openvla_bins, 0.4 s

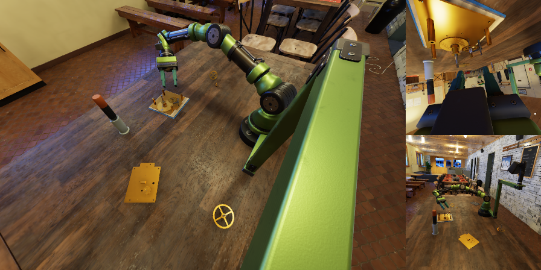R -163 -252 667, 10 99 3, 99 -11 6, 44. Camera 534, 0 -55 -83

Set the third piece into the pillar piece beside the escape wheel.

137 113 133 143 129 136 120
